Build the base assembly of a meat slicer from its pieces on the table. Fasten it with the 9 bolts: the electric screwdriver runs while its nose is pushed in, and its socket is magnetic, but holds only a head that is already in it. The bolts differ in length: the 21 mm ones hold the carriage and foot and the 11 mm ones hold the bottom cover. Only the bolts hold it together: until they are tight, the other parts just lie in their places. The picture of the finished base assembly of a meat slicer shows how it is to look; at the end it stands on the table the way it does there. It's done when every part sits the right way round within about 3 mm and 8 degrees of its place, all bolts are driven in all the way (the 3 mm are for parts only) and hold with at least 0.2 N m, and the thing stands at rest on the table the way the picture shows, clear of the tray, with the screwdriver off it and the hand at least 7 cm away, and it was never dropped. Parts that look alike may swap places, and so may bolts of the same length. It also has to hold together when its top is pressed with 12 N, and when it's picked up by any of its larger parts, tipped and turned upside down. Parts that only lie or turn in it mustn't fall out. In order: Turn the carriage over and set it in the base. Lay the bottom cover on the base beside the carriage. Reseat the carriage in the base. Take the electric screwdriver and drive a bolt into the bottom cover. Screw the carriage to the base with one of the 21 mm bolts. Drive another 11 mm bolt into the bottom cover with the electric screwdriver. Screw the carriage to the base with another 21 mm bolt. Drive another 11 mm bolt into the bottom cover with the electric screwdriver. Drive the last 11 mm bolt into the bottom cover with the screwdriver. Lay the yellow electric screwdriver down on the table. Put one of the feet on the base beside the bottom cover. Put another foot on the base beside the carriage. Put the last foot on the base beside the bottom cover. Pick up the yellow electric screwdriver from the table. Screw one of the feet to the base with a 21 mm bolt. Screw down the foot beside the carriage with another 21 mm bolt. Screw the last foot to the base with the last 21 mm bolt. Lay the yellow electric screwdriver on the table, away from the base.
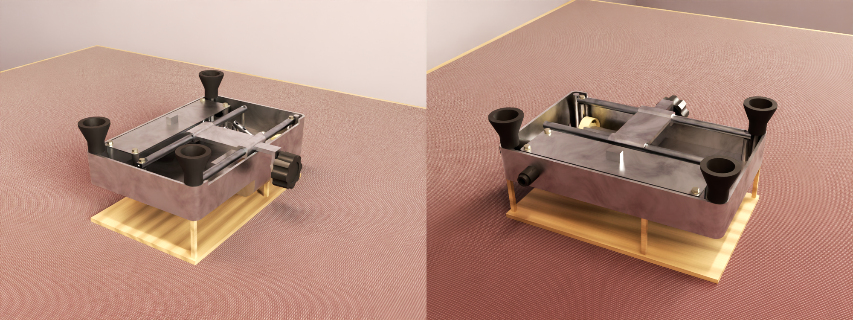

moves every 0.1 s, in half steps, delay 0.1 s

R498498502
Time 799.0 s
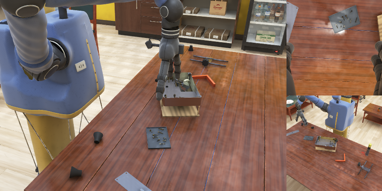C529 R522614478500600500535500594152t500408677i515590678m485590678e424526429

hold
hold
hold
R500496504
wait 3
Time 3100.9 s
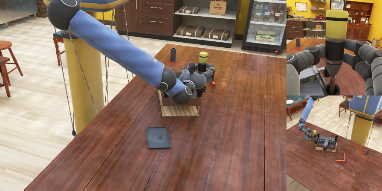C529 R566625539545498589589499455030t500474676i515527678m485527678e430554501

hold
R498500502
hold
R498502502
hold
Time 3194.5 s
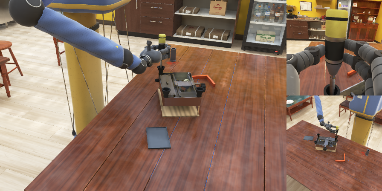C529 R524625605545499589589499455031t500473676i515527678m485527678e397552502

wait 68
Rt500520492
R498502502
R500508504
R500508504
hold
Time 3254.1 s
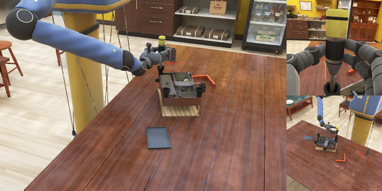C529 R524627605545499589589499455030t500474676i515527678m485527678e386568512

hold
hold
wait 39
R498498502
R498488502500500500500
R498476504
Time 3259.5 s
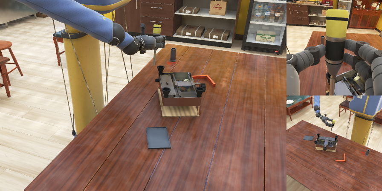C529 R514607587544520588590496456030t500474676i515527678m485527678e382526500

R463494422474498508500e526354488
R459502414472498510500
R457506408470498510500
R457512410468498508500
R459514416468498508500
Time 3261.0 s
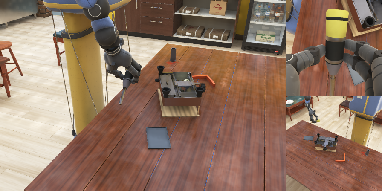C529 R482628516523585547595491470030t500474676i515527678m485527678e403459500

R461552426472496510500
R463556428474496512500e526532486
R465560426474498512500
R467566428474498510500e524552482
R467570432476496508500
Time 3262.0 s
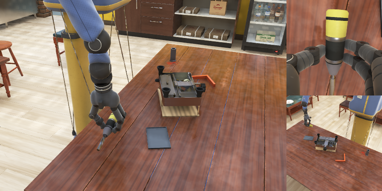C529 R465664477504599510598498479030t500474676i515527678m485527678e414477494

R478552470488498504500
R486550482492500502500
R492546494494500502500e504560494
R496536500496500500500
R496522502
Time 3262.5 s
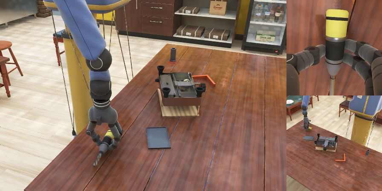C529 R462679471500600502598500480030t500474676i515527678m485527678e418491491

hold
hold
hold
hold
hold
hold
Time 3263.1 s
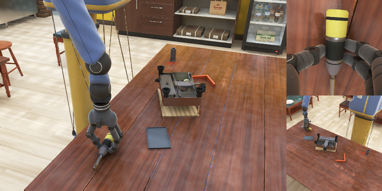C529 R462681471501600502598500480030t500474676i515527678m485527678e418494491

R500496502
R500498502
R500498502e522508498
R498496502e518508498
Re508508500
hold
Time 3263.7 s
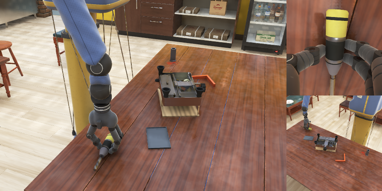C529 R462682471501600502598500480030t500474676i515527678m485527678e420494491

hold
hold
hold
hold
hold
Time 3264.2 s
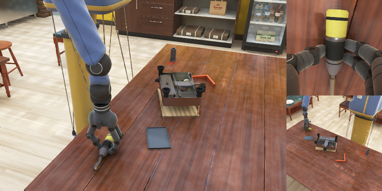C529 R462682471501600502598500480030t500474676i515527678m485527678e420494491

R498496502t500511496i500491497m500490497
Rt500501500i500499500m500499500
Rt500499500i500501500m500501500
Rt500498500i500503500m500503500
Rt500497500i500504500m500504500
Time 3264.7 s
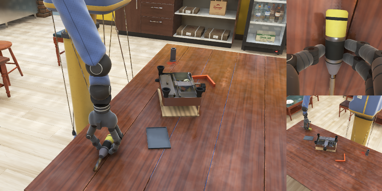C529 R462682471501600502598500480034t500471677i515529678m485529679e420494491

Rt500493500i500507500m500507500
Rt500493500i500505500
hold
hold
Rt500499500i500501500
hold
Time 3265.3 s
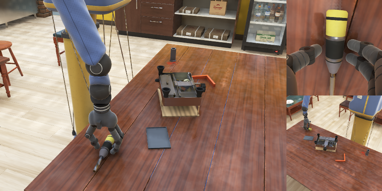C529 R462682471501600502598500480049t500463676i515535678m485536679e420494491

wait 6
R498492502
R498472504e512482500
R498450504e524454504
R498430498e548430508
R490420492e550420512
R490414486e528422512
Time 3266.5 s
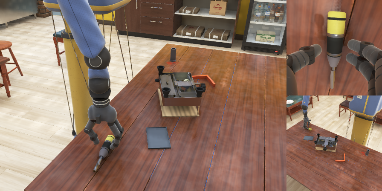C529 R461674471501600502598499480049t500463676i515535678m485536679e424484492

R480424488
R482430486
R486442486e500462512
R492452486
R498462490
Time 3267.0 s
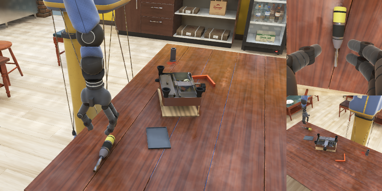C529 R458655467501600502598499480050t500463676i515535678m485536679e425465496

R500476498
R498490502
hold
hold
hold
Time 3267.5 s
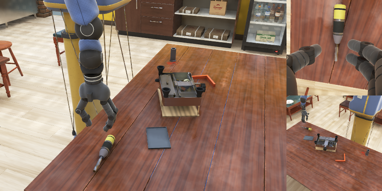C529 R457650465501600502598500480050t500463676i515535678m485536679e426461498

hold
hold
hold
hold
hold
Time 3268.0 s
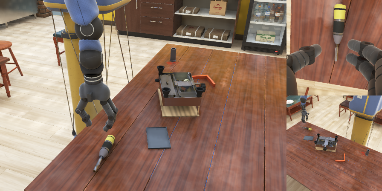C529 R457650465501600502598500480050t500463676i515535678m485536679e426461498

hold
hold
hold
hold
hold
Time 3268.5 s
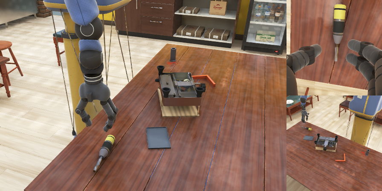C529 R457650465501600502598500480050t500463676i515535678m485536679e426461498

done
